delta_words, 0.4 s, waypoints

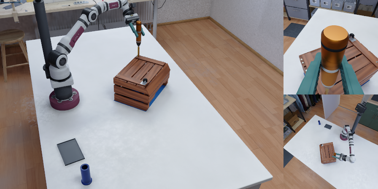R 4 816 1643, 44 47 -77, -87 0 -49, 31. Camera 1144, 1 61 79, 100 -2 0

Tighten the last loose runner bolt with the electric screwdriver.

R down 4 tipaway 0 close 31
